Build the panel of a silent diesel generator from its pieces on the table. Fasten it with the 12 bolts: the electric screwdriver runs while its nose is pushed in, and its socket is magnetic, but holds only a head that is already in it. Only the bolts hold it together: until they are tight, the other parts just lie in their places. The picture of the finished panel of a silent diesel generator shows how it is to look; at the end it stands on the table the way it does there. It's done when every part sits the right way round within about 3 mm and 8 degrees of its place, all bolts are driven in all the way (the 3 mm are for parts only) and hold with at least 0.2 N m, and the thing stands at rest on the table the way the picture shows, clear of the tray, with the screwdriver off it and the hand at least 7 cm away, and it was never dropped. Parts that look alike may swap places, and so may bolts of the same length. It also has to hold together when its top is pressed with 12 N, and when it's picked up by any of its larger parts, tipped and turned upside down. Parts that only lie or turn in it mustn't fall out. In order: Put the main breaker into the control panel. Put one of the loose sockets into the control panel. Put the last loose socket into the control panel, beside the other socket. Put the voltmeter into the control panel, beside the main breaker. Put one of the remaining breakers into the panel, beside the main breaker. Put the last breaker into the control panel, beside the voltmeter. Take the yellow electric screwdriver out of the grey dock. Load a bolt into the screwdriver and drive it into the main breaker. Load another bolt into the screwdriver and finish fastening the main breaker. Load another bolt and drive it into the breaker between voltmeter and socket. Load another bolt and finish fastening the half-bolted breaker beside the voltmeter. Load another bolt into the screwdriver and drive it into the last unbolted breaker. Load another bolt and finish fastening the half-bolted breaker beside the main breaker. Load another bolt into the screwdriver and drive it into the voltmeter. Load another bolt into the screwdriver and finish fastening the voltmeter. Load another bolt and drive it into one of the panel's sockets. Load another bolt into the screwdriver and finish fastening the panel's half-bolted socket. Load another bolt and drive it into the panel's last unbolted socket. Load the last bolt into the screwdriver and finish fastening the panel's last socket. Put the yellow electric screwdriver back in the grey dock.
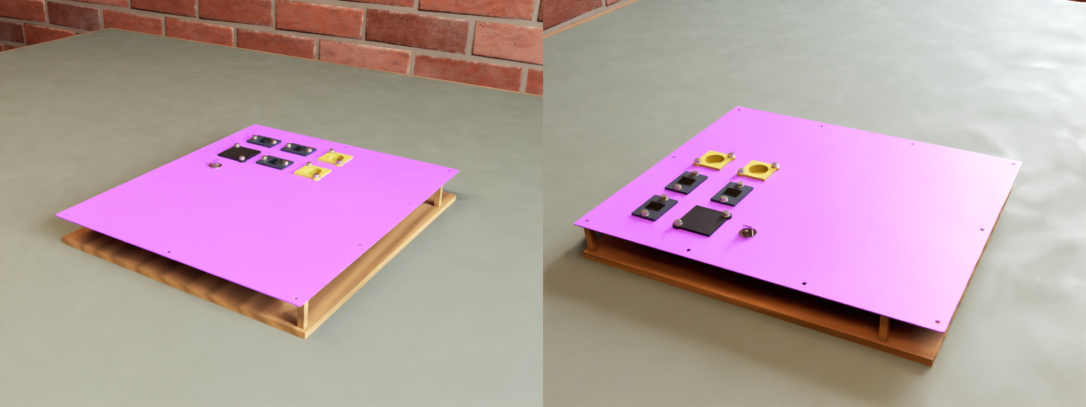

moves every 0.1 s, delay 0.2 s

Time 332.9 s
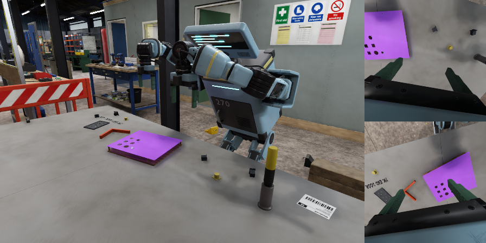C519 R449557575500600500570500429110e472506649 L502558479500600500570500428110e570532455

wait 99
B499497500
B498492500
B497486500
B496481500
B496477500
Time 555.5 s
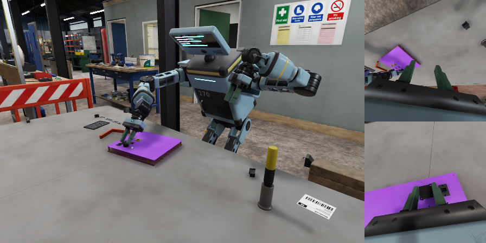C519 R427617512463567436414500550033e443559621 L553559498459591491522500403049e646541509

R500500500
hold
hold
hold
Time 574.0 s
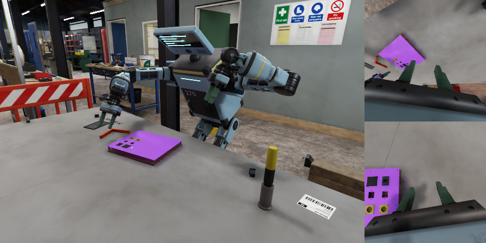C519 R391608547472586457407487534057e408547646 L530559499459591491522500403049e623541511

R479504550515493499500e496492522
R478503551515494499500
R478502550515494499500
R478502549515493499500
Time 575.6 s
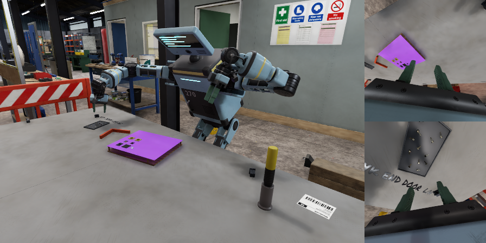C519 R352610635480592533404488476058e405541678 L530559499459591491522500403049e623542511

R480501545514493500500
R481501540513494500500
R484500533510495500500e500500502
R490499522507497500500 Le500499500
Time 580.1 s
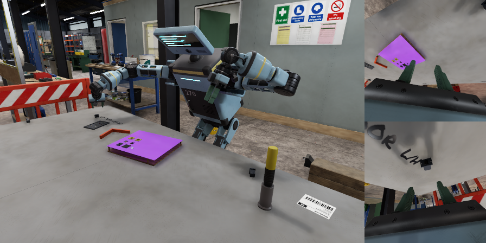C519 R338610666474577559409500459058e406542684 L530559499459591491522500403049e623541511

R497512491500499500500
R497517490500498501490
R498521491
R498523493
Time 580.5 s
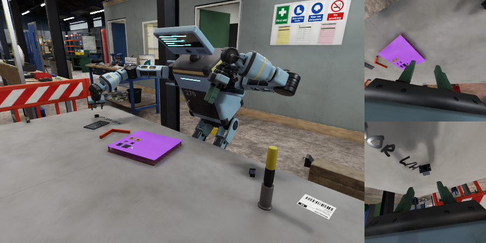C519 R337614663473577558409500458058e405544680 L530559499459591491522500403049e623541511

R498522496500499500500
R499519499500499500494
R500514500
R500510500
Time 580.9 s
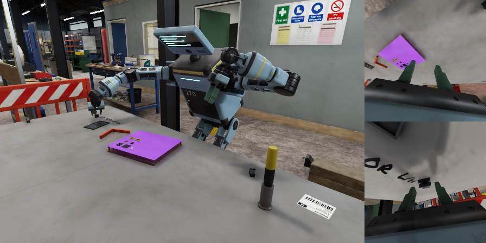C519 R336623661472577558410500457048e405549675 L530559499459591491522500403049e623541511

R500506500
R500503500
hold
hold
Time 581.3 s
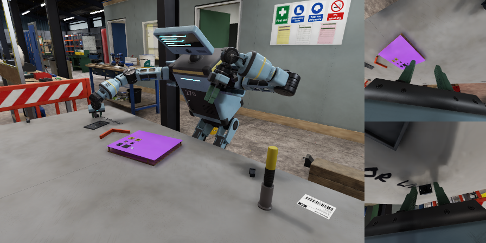C519 R336627661472577558410500457042e405552673 L530559499459591491522500403049e623541511

R500500500500500500460
R500500500500500500460
R500500500500500500464
hold
hold
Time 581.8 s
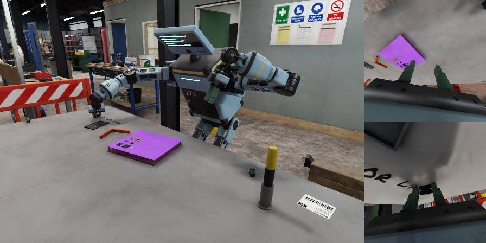C519 R336628661472577558410500457032e405552673 L530559499459591491522500403049e623541511

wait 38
R500497500
R500492500
R500485500
R501477499
R502471498
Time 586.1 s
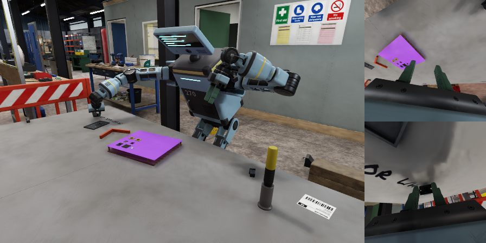C519 R336625661472577558410500457031e405551674 L530559499459591491522500403049e623541511

R503468496500500499500
R506472491498499497500
R511479482496498496500
R518486472494497494500
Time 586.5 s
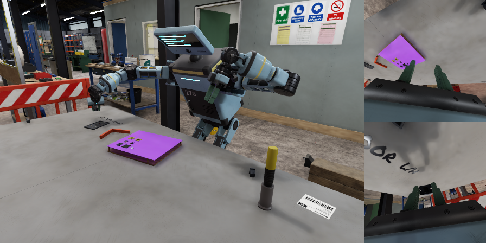C519 R337614660472577558410500457031e405545678 L530559499459591491522500403049e623541511

R524493463491497492500
R528498457490496490500e500493493
R529501456490495490500
R529501455489495490500
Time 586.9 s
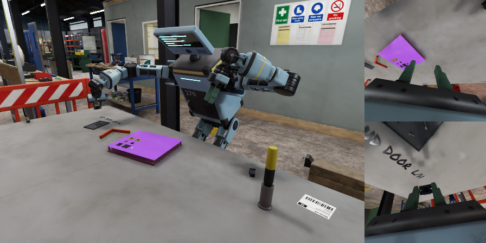C519 R346607646478586547412504452031e405541678 L530559499459591491522500403049e623541511

R530501455489496489500
R530502455489495489500
R530501455489495490500
R530500454489495490500e500500484
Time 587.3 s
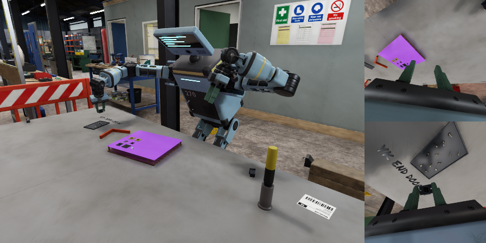C519 R357608628488594533417509446031e405540673 L530559499459591491522500403049e623542511

R530500454489496490500
R530500454489496490500
R530501455489495490500
R529500455489495490500
